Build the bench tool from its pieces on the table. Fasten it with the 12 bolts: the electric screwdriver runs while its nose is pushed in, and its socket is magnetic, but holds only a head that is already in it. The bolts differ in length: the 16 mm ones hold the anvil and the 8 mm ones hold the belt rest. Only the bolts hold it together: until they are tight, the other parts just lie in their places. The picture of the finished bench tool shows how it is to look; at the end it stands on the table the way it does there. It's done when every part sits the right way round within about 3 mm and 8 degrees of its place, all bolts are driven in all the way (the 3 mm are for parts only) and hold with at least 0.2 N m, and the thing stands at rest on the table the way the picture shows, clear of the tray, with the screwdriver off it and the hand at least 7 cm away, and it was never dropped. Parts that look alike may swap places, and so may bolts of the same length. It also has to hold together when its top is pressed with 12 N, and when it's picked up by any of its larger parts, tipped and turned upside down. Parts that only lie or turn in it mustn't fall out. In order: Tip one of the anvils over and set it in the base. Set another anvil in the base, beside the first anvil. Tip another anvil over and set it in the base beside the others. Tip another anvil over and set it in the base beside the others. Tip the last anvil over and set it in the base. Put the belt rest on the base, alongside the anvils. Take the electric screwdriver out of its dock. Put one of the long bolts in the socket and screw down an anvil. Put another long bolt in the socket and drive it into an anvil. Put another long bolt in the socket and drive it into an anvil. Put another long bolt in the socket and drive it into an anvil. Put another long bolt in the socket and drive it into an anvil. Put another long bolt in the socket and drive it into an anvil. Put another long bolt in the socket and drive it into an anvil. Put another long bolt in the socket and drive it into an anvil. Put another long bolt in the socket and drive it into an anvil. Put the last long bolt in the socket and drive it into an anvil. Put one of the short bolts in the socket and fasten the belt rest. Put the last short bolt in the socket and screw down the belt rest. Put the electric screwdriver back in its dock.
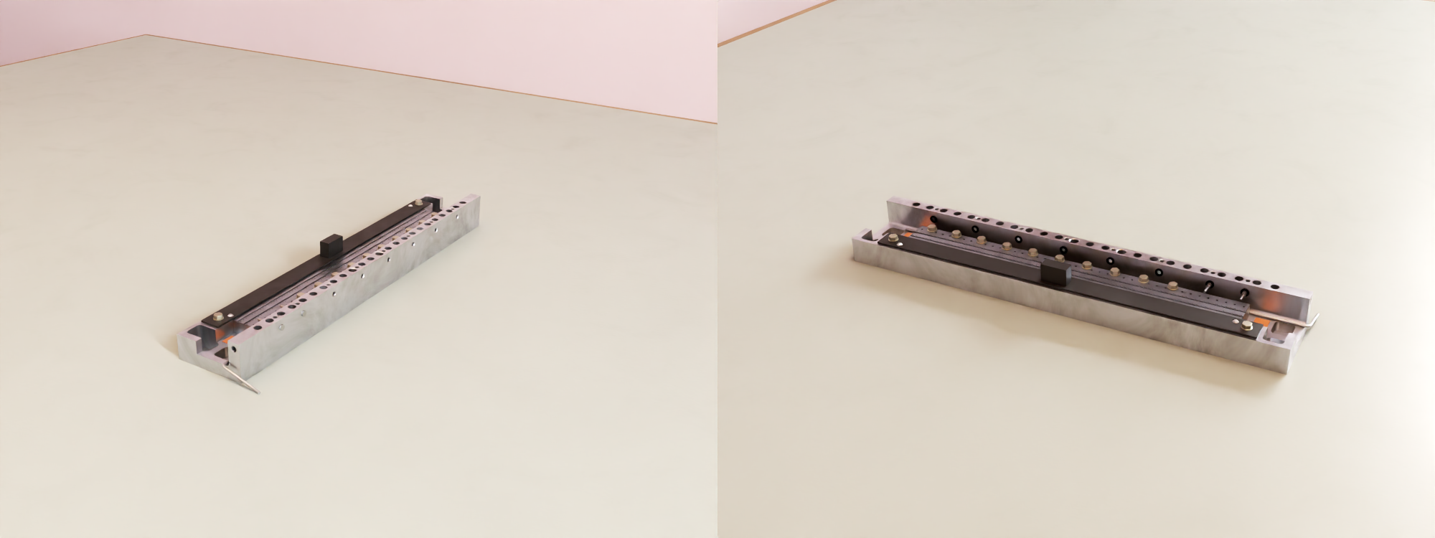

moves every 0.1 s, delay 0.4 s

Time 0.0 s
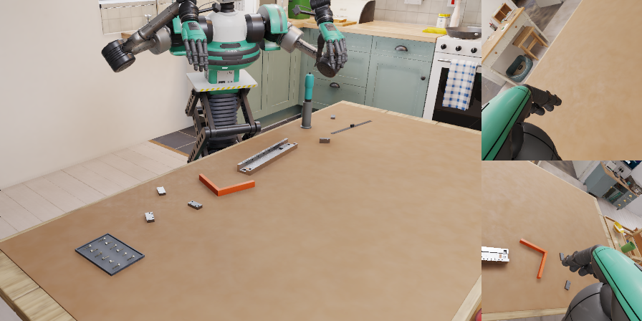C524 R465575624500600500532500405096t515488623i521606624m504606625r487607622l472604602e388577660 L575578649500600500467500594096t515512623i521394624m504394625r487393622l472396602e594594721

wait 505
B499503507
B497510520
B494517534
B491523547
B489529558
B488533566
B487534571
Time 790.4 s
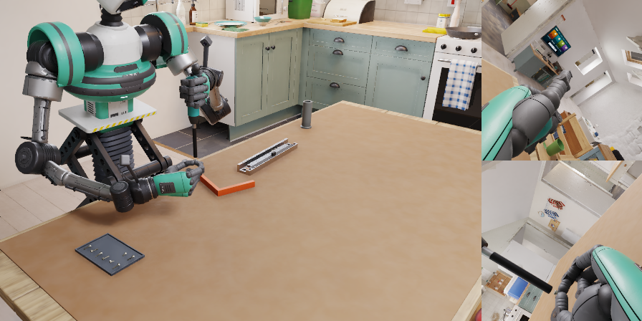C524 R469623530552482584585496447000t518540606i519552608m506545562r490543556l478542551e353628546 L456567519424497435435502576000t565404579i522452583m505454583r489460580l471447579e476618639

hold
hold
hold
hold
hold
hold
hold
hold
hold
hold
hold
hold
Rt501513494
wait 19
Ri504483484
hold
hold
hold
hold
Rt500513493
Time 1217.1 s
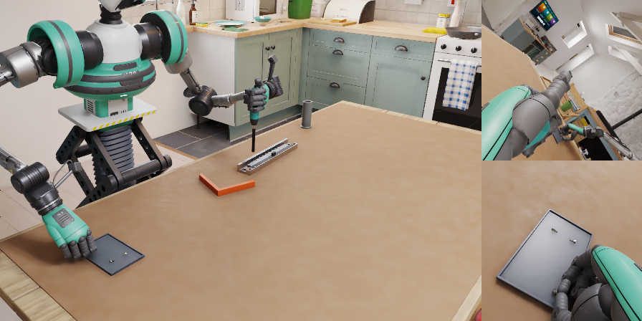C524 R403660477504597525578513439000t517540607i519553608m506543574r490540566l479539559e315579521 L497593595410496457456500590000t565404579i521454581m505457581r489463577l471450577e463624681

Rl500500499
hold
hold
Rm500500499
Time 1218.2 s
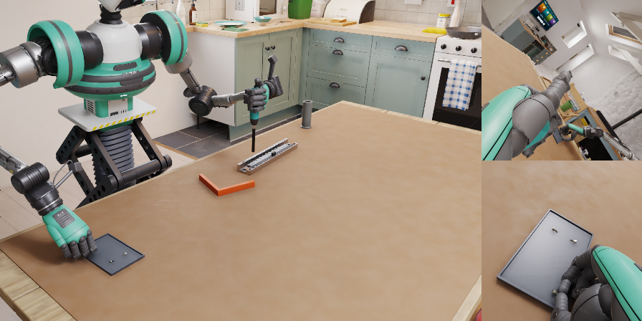C524 R403660477504597525578512439000t518539607i520552608m506543570r490540563l479540557e316580521 L497593595410496457456500590000t565404579i521454581m505457581r489463577l471450577e463624681

hold
R499500500
R499498500
R499495501
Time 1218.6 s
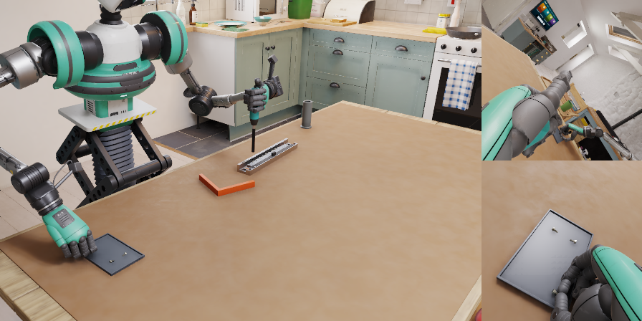C524 R404660477504597525578512439000t518539607i520552608m506543570r490540563l479540557e315581522 L497593595410496457456500590000t565404579i521454581m505457581r489463577l471450577e463624681

R500491501t500506497
R500488500i500495497r500501499
R500489500t501507497i501494497m500501499l500500499
R500491500t501507496r500500499
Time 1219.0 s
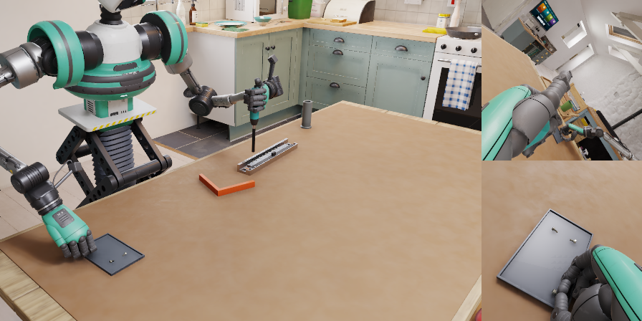C524 R403659477504597525578513439000t518539607i520552608m506543570r490540563l479540557e315580521 L497593595410496457456500590000t565404579i521454581m505457581r489463577l471450577e463624681

R500494500t501508496i502493496m500500499r500500499
Rt501508495i501492495m500500499r500500499l500501499
Rt501509495i500491494r500500499
Rm500500499r500500499
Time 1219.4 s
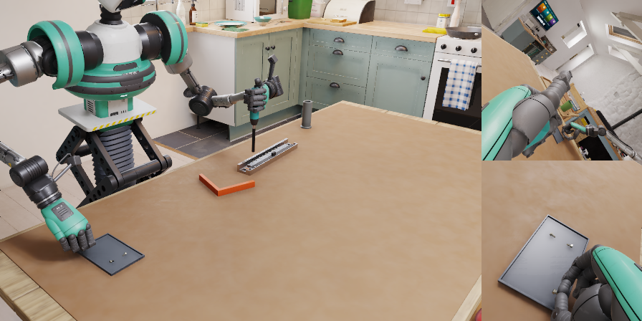C524 R403654477504597525578513439000t518540607i520552608m506544569r490541562l478540556e315575520 L497593595410496457456500590000t565404579i521454581m505457581r489463577l471450577e463624681

Rt502510494i499491494m500500499l501500499
Ri501490493m500500499r500501499
Rt502511493i502489492m500500499r500501499
Rm500500499r499501499l500500499
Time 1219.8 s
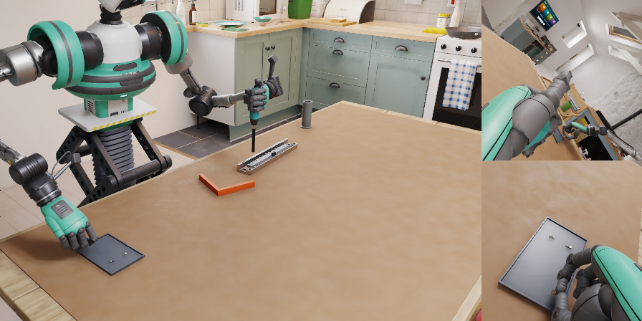C524 R403654477504597525578513439000t517540607i520552609m506544568r490541561l478540555e315575520 L497593595410496457456500590000t565404579i521454581m505457581r489463577l471450577e463624681

Rt502512493i502488491m500500498r499500499
Rt502513492i502487490r500500499
Rr500500499
Rt503514491i503486489r500501499l500501499
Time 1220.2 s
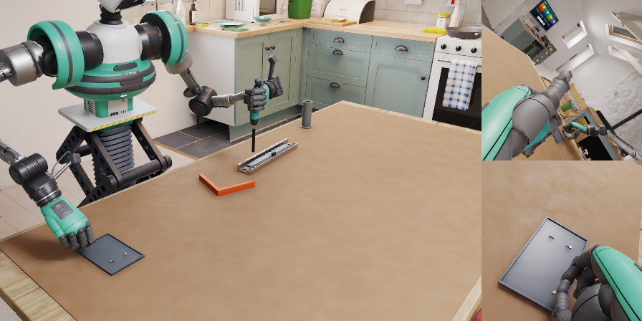C524 R403654477504597525578513439000t517540607i520552609m506544567r490542560l479540554e315575520 L497593595410496457456500590000t565404579i521454581m505457581r489463577l471450577e463624681

Rm500501499r500501498
Rt503515491i503485489
Rt503515490i504485488l500500499
Rt503516490i504484488m500500499
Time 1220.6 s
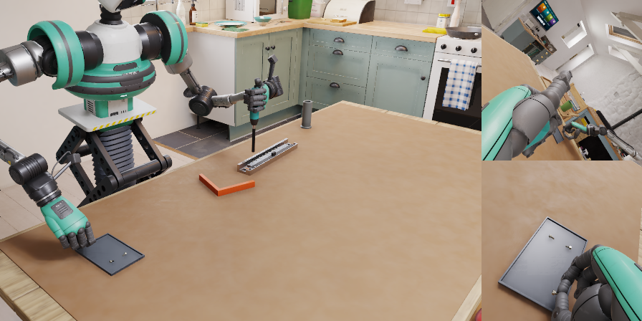C524 R403654477504597525578513439000t517540607i519552609m506544566r490542559l478541553e315575520 L497593595410496457456500590000t565404579i521454581m505457581r489463577l471450577e463624681

Ri504484487r500500499
Rt503517489i504483486m500500499
Rm500500499
Rl500501499
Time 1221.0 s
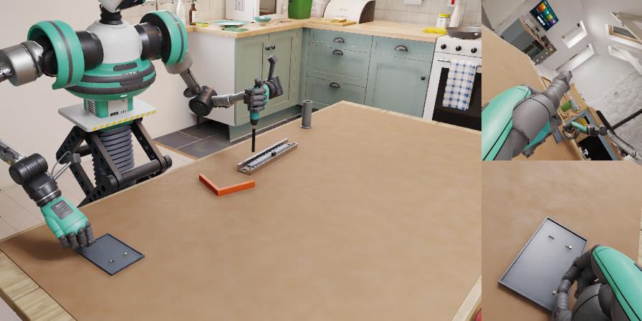C524 R403654477504597525578513439000t517540607i519552609m506545564r490543557l478541552e315575520 L497593595410496457456500590000t565404579i521454581m505457581r489463577l471450577e463624681

hold
hold
hold
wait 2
Rr500501499
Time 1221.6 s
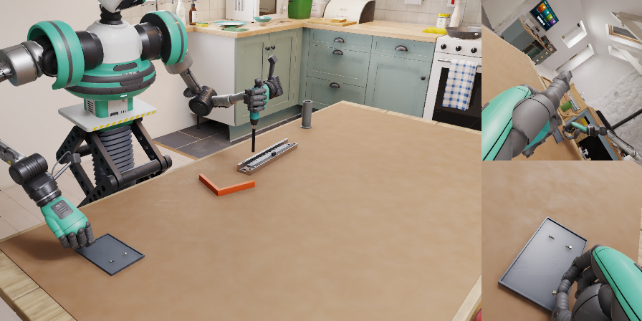C524 R403654477504597525578513439000t517540607i519552609m507545563r490543556l478542551e315575520 L497593595410496457456500590000t565404579i521454581m505457581r489463577l471450577e463624681

hold
hold
hold
hold
Rt503516490
hold
hold
hold
hold
hold
hold
hold
hold
Ri504483485
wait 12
Rt503516491
hold
hold
hold
hold
hold
hold
hold
Ri504482484
hold
hold
hold
hold
hold
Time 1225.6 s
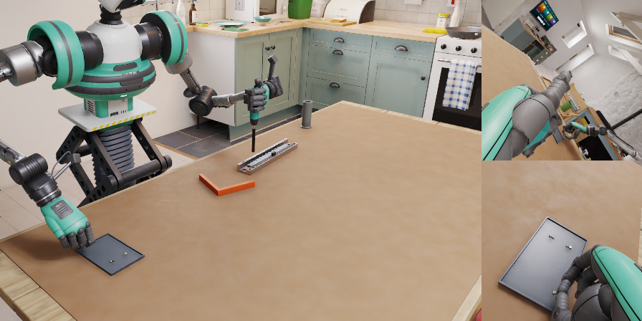C524 R403654477504597525578513439000t517540607i519552609m506545563r490543556l478542551e315575520 L497593595410496457456500590000t565404579i521454581m505457581r489463577l471450577e463624681

hold
hold
hold
hold
hold
hold
hold
hold
hold
hold
hold
hold
hold
Rt503515492
hold
Ri504482483
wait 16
Rt504515492
hold
hold
hold
hold
hold
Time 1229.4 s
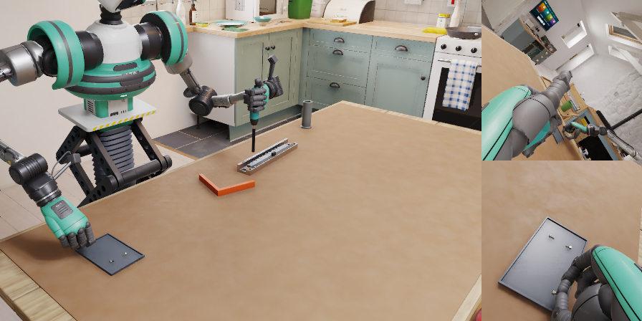C524 R403654477504597525578513439000t518540607i519552609m506545563r490543556l478542551e315575520 L497593595410496457456500590000t565404579i521454581m505457581r489463577l471450577e463624681

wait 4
Ri505482482
hold
Rt503515493
Ri505482483
hold
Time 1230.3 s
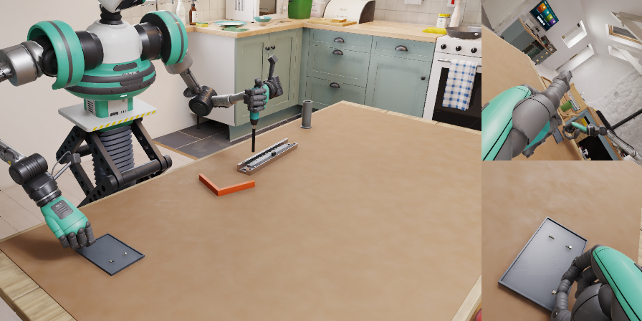C524 R403654477504597525578513439000t518540607i519552609m507545563r490543556l478542551e315575520 L497593595410496457456500590000t565404579i521454581m505457581r489463577l471450577e463624681

hold
Ri505482482
hold
hold
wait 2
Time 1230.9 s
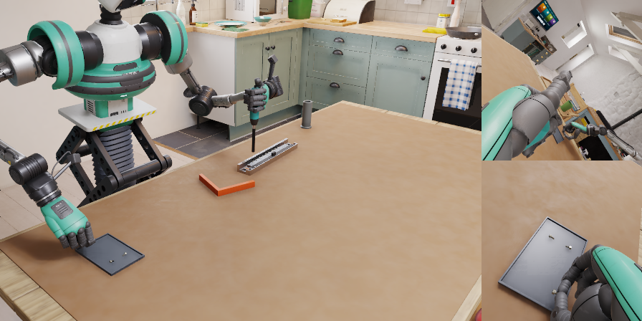C524 R403654477504597525578513439000t518540607i519552609m507545563r490543556l478542551e315575520 L497593595410496457456500590000t565404579i521454581m505457581r489463577l471450577e463624681

Rt502514493
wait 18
Ri505481481
hold
Rt501514493
hold
hold
hold
hold
hold
hold
hold
R500500500
R504501498
R510502497t501514494
R513502496
R513502496
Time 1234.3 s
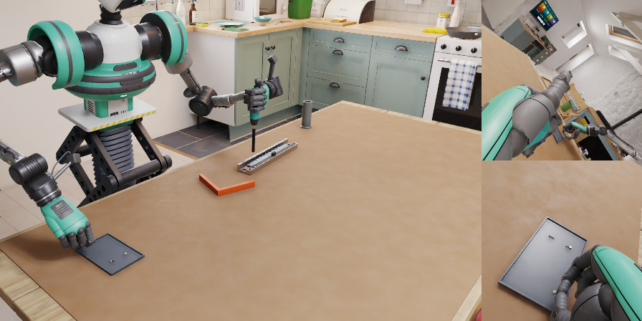C524 R403654477504597525578513439000t518540607i519552609m507545563r490543556l478542551e315575520 L497593595410496457456500590000t565404579i521454581m505457581r489463577l471450577e463624681

R513503497
R512504498
R507505499
R503506500
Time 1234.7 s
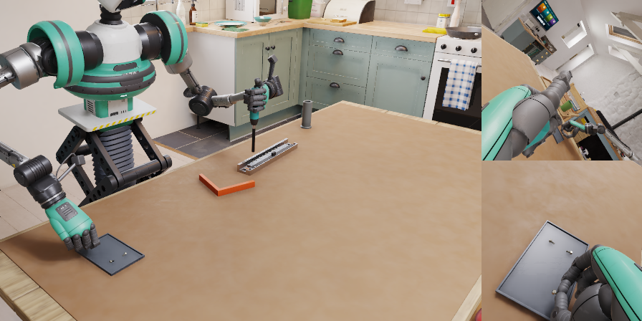C524 R408655476504597525578513439000t518540607i519552609m507545563r490543556l478542551e318584521 L497593595410496457456500590000t565404579i521454581m505457581r489463577l471450577e463624681

hold
hold
hold
hold
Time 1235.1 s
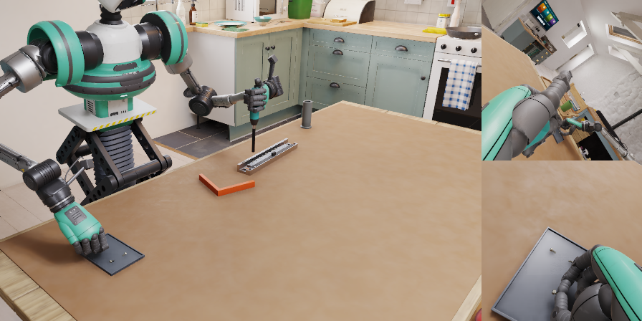C524 R412657475504597525578513439000t518540607i519552609m507545563r490543556l478542551e321589521 L497593595410496457456500590000t565404579i521454581m505457581r489463577l471450577e463624681

hold
R500500500t501513494
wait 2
Ri505481480
R500501500
R500502500
R500502500
R500502500
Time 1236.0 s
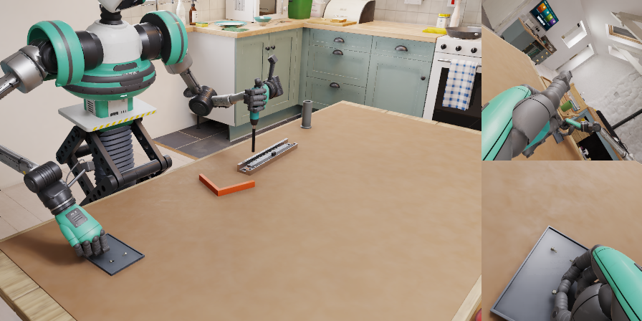C524 R412658475504597525578513439000t518540607i519552609m507545563r490543556l478542551e321590521 L497593595410496457456500590000t565404579i521454581m505457581r489463577l471450577e463624681

Rt500513494
R500501500
R500502500
R500503501
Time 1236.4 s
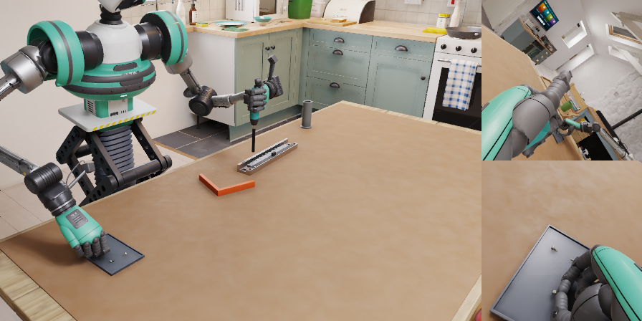C524 R412659475504597525578513439000t518540607i519552609m507545563r490543556l478542551e321590521 L497593595410496457456500590000t565404579i521454581m505457581r489463577l471450577e463624681

R500499500
R499499500
hold
hold
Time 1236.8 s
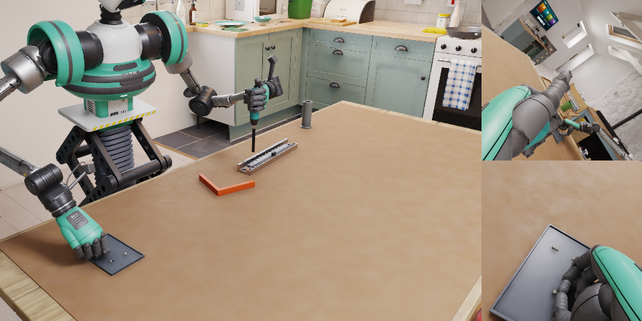C524 R412660475504597525578512439000t518540607i519552609m507545563r490543556l478542551e322591521 L497593595410496457456500590000t565404579i521454581m505457581r489463577l471450577e463624681

hold
hold
hold
hold
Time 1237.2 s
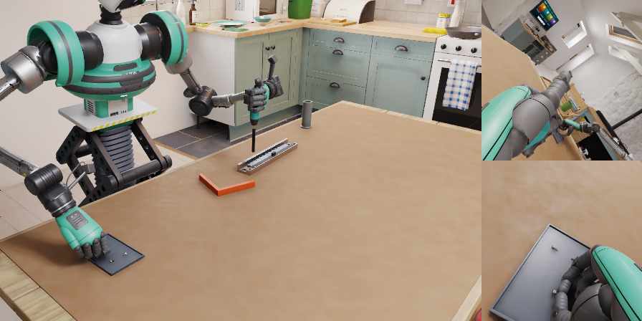C524 R412660475504597525578513439000t518540607i519552609m507545563r490543556l478542551e321591521 L497593595410496457456500590000t565404579i521454581m505457581r489463577l471450577e463624681

hold
hold
R500500501
R500501501
hold
R500500500
hold
hold
hold
Rt500513495
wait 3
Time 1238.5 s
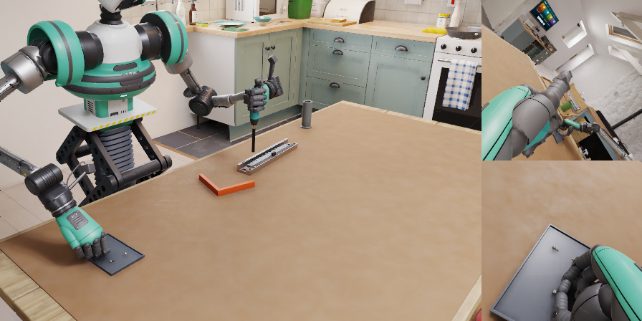C524 R412660475504597525578513439000t518540607i519552609m507545563r490543556l478542551e321591521 L497593595410496457456500590000t565404579i521454581m505457581r489463577l471450577e463624681

hold
hold
hold
R500502500
R500503500500500501500
R500500500500500500500
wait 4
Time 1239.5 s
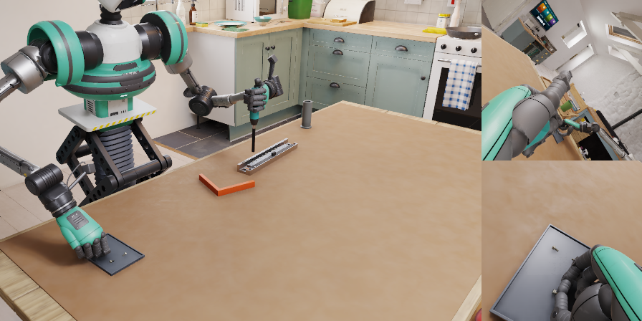C524 R412660475503597525578513439000t518540607i519552609m507545563r490543556l478542551e322591521 L497593595410496457456501590000t565404579i521454581m505457581r489463577l471450577e463624681

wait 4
Rt500512495i505482482
Rt500505498i502491493
Rt500499500i500501500
hold
Rt500498500i500502500
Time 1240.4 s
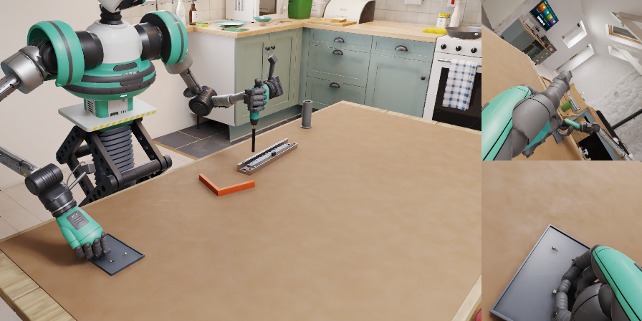C524 R412660475504597525578513439000t518540607i519552609m507545563r490543556l478542551e322591521 L497593595410496457456500590000t565404579i521454581m505457581r489463577l471450577e463624681

Rt500497500i500503500
Rt500496500i499505501
Ri499507500m500499505r500498504l501498503
Rt500499499i499507500m500498507l501497504
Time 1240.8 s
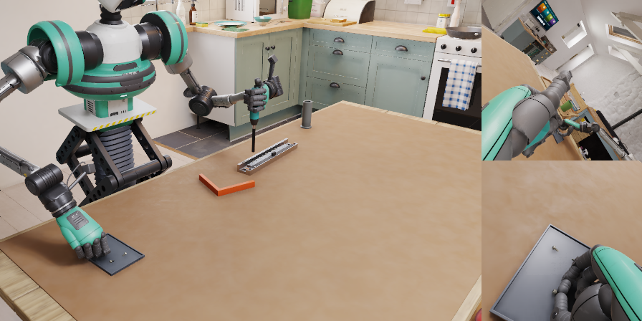C524 R412660475504597525578513439000t518539607i519552608m507545563r490543556l478542551e322591521 L497593595410496457456500590000t565404579i521454581m505457581r489463577l471450577e463624681

Rm500499507r500498507l500499504
Rm500500506r500499504l500500502
Rm500500502r500500504l500500502
Rm500500502r500500502
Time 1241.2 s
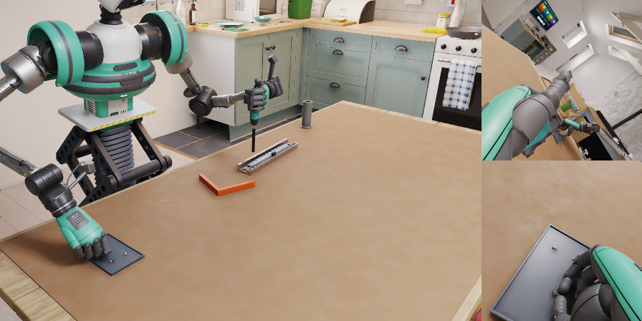C524 R412660475504597525578513439001t518535607i518558608m507544566r490542558l478541552e322591521 L497593595410496457456500590000t565404579i521454581m505457581r489463577l471450577e463624681

Ri499500500m500501502r500500502l500500502
Ri500499500r500500502
R499500500500500501500l501500502
Rl501499502
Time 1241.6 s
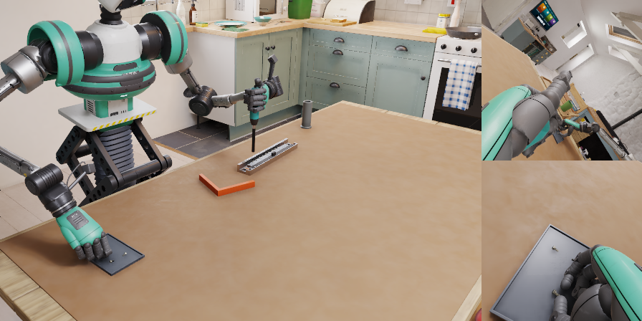C524 R412660475504597525578512439002t518535606i518561608m507543572r490541564l478540556e322591521 L497593595410496457456500590000t565404579i521454581m505457581r489463577l471450577e463624681

Ri500499501
Ri500499501
R500499501i500499501
R500496501i500499500
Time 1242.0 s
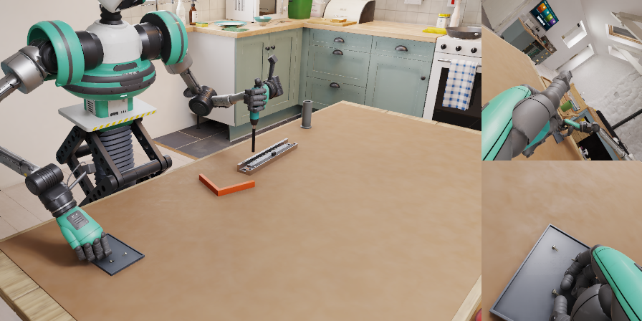C524 R412660475503597525578513439001t518535606i518560608m507544574r490541566l479539559e322591521 L497593595410496457456500590000t565404579i521454581m505457581r489463577l471450577e463624681

R500493500
R498489497
R496487496
R497491498
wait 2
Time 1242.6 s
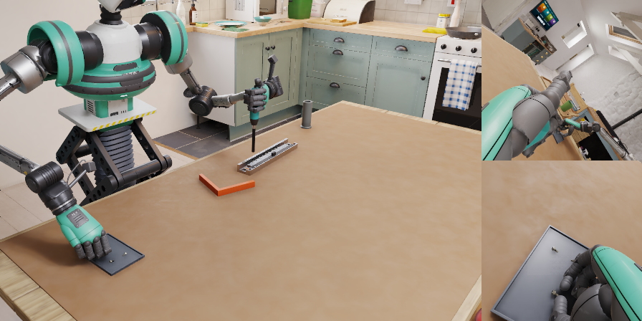C524 R412658475503597525578513439001t518536606i518559608m507544574r490541566l479539559e321589521 L497593595410496457456500590000t565404579i521454581m505457581r489463577l471450577e463624681

hold
hold
hold
hold
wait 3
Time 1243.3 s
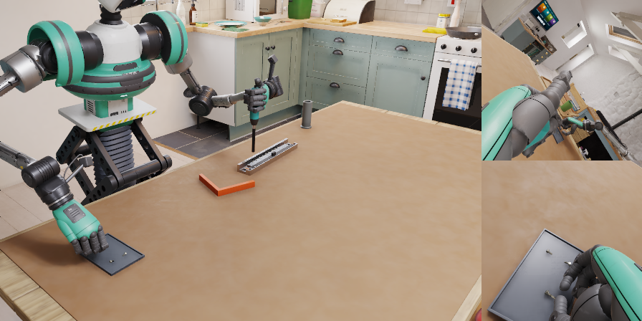C524 R411655474503597525578513439001t518536606i518559608m507544574r490541566l479539559e320588521 L497593595410496457456500590000t565404579i521454581m505457581r489463577l471450577e463624681

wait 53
R500500500
R500502501500502500500
R501504502500504500500
R501504502500504500500
R501504502500504499500
R501503502500504499500
R502502502500503500500
R501503501499502500500
R500504501
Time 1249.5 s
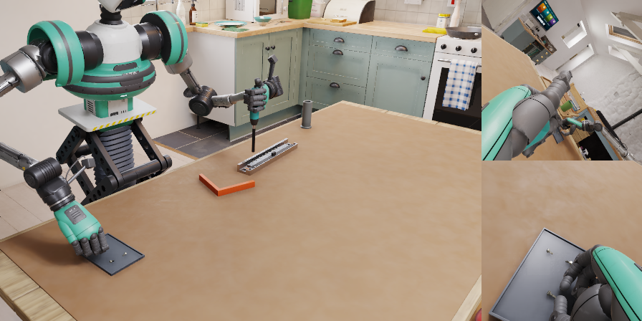C524 R412656475504597525575513435001t518536606i518559608m507544574r490541566l479539559e320588521 L497593595410496457456500590000t565404579i521454581m505457581r489463577l471450577e463624681

R500504501
R500504501
R499504500
R499503500
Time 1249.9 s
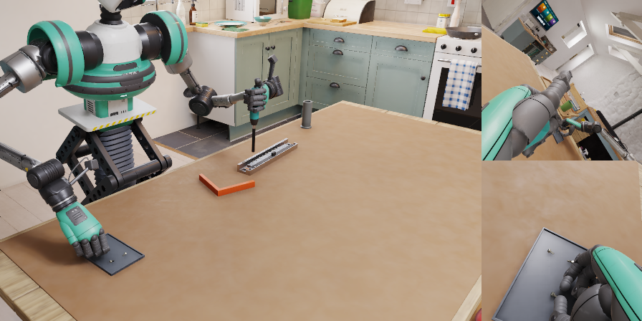C524 R412658475506597524572512432001t518536606i518559608m507544574r490541566l479539559e320589521 L497593595410496457456500590000t565404579i521454581m505457581r489463577l471450577e463624681

R499503500
R500503501
R500499500
R499499501
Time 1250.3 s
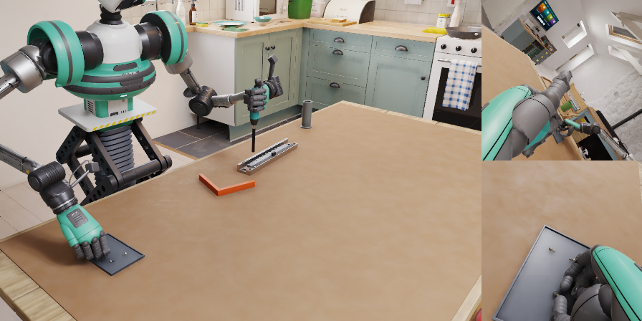C524 R412660475506597524572512432001t518536606i518559608m507544574r490541566l479539559e320590522 L497593595410496457456500590000t565404579i521454581m505457581r489463577l471450577e463624681

hold
hold
hold
hold
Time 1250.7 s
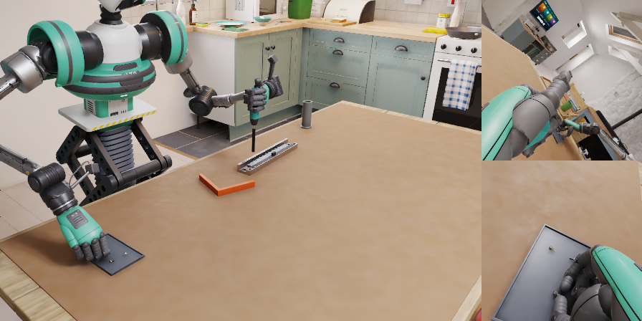C524 R412660475506597524572512432001t518536606i518558608m507544574r490541566l479539559e320590522 L497593595410496457456500590000t565404579i521454581m505457581r489463577l471450577e463624681

hold
hold
Ri500501500
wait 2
R500500500
hold
R500501500
Rt499503500i500497500
Rt499504500i500496500
Ri501496500
Rt500503500i500496500
Rt500503500i500496500
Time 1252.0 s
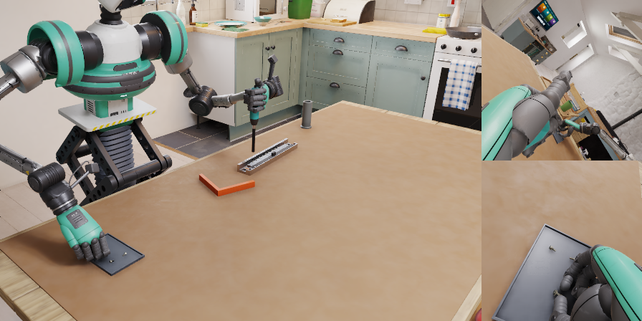C524 R412660475506597524572512432001t518536606i518559607m507544574r490541566l479539559e320590522 L497593595410496457456500590000t565404579i521454581m505457581r489463577l471450577e463624681

Rt500503500
Rt501503498i501497498m500500499
Rm500500498r500500498l500500499
Rt501504498i501496498m500500497l500500498
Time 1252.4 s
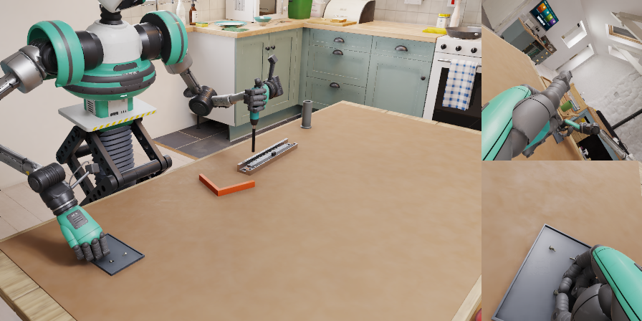C524 R412660475506597524572512432000t517540607i519554608m507544574r490541566l479539559e320590522 L497593595410496457456500590000t565404579i521454581m505457581r489463577l471450577e463624681

Rt500504498r500500498
Rr500500498l500501499
hold
R499501500m500500499
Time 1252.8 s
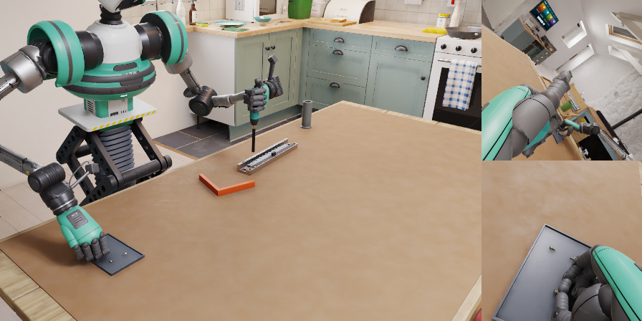C524 R412660475506597524572512432000t518540606i519553607m507544572r490541565l479539558e320590522 L497593595410496457456500590000t565404579i521454581m505457581r489463577l471450577e463624681

hold
hold
Rl500500499
R500500500
hold
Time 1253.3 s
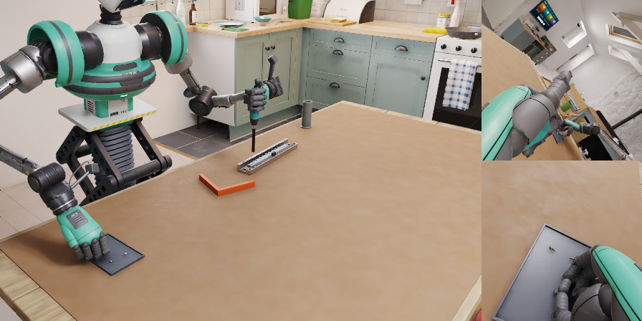C524 R412660475506597524572512432000t518540607i519553608m507544571r490541563l479540557e320590522 L497593595410496457456500590000t565404579i521454581m505457581r489463577l471450577e463624681

hold
hold
hold
Re501509504
hold
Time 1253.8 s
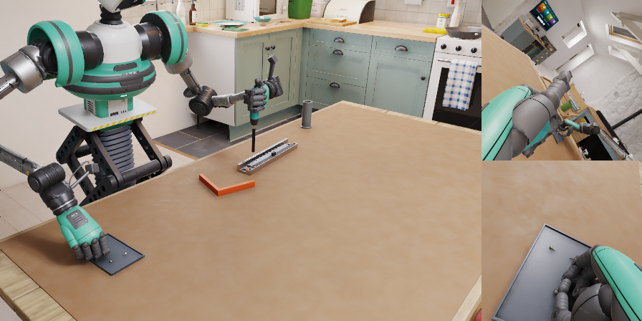C524 R412660475506597524572512432000t518540607i519553608m507544570r490541563l478540556e320590522 L497593595410496457456500590000t565404579i521454581m505457581r489463577l471450577e463624681

Ri500496498
hold
R500499500
R500496500
R500493501
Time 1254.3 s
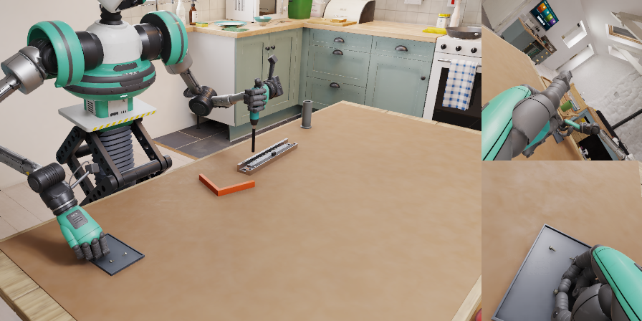C524 R412660475506597524572512432000t517540607i519553608m507544570r490541563l478540556e321592523 L497593595410496457456500590000t565404579i521454581m505457581r489463577l471450577e463624681

R499490501t501505497i501495497m500500499
R499489501t501506497i501494497r500500499
R499490500t501506496
R499493499t501507496i502493496m500500499l501500499
